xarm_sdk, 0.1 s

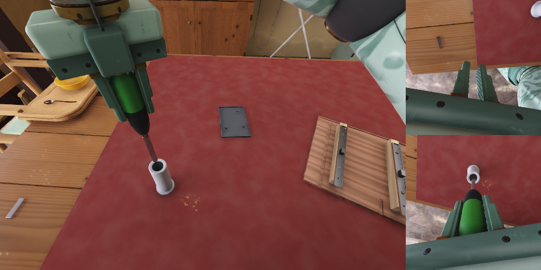R 423 63 1037, 0 0 -100, 32 -95 0, 30. L 399 299 1016, 0 0 -100, -50 -87 0, 13. Base. Head -8 50. Camera 217 -10 1208, 64 -9 -77, -13 -99 0
right.set_servo_cartesian([423.4, 63.5, 1037.1, 179.9, 0.2, 18.5])
right.set_gripper_position(232)
left.set_servo_cartesian([399.0, 299.5, 1016.2, 179.8, 0.1, -29.8])
left.set_gripper_position(100)
base.move(0.0, 0.0, 0.0)
head.move(-7.6, 50.1)

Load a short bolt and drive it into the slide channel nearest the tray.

right.set_servo_cartesian([423.2, 63.2, 1037.4, 179.8, 0.1, 18.5])
right.set_gripper_position(155)
left.set_servo_cartesian([399.3, 299.6, 1016.0, 179.8, 0.1, -29.8])
head.move(-7.5, 50.1)
